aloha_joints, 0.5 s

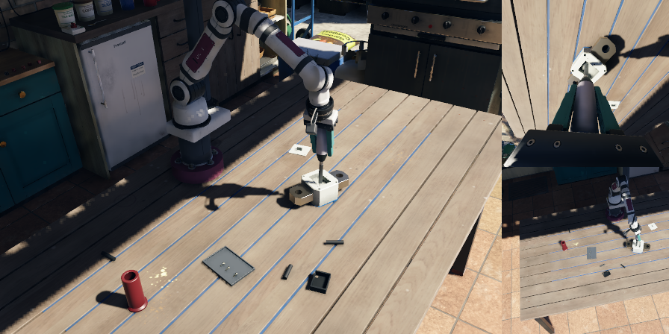R joints -3 30 94 -2 70 -125, 413 84 170, -5 25 -97, -99 -17 0, 33. Camera 943 -900 860, -52 65 -56, 80 60 -4
[-0.054, 0.520, 1.637, -0.040, 1.221, -2.180, 0.41]

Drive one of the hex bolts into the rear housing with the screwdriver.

[-0.051, 0.531, 1.648, -0.028, 1.196, -2.181, 0.00]
